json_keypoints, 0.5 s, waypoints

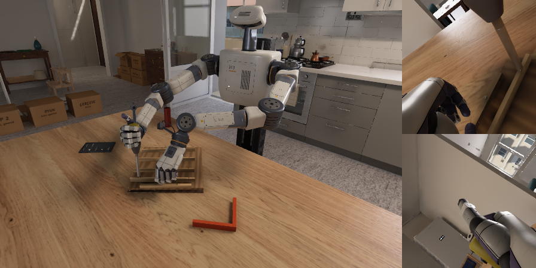R 768 -16 239, 2 97 25, 97 -8 22, 0, tips 68 94 79, 22 52 91, 5 45 86, -11 42 81, -29 47 76. L 734 40 42, 0 0 -100, -100 -9 0, 3, tips 18 -34 107, 18 -60 108, 6 -44 74, -10 -40 66, -21 -39 59. Base. Camera 1230 537 564, -74 -52 -43, -58 81 1
{"right": {"points": [765.1, -132.2, 208.8, 758.1, -15.2, 236.7, 777.5, -16.8, 241.1], "thumb": [68.4, 93.7, 79.0], "index": [22.1, 52.4, 90.5], "middle": [5.0, 45.4, 85.5], "ring": [-11.3, 41.9, 81.1], "little": [-28.8, 46.7, 76.3]}, "left": {"points": [734.3, 40.5, 161.7, 722.8, 39.3, 41.7, 745.8, 41.4, 41.7], "thumb": [17.7, -33.9, 106.6], "index": [18.0, -60.3, 107.9], "middle": [6.3, -43.7, 73.8], "ring": [-9.8, -39.9, 65.7], "little": [-21.1, -38.7, 59.3]}, "base": [0.0, 0.0, 0.000]}

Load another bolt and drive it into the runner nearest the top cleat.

{"right": {"points": [770.0, -132.3, 210.5, 763.0, -15.2, 237.8, 782.4, -16.8, 242.2], "thumb": [65.2, 94.7, 80.8], "index": [22.2, 50.9, 86.1], "middle": [5.1, 44.7, 79.0], "ring": [-11.3, 41.4, 75.4], "little": [-28.8, 46.6, 74.9]}, "left": {"points": [733.9, 40.5, 162.0, 722.4, 39.4, 42.0, 745.5, 41.5, 42.0], "thumb": [17.8, -33.8, 106.7], "index": [18.7, -60.2, 107.8], "middle": [6.2, -43.1, 74.0], "ring": [-9.9, -40.2, 65.6], "little": [-21.3, -38.7, 59.5]}, "base": [0.0, -0.3, 0.000]}
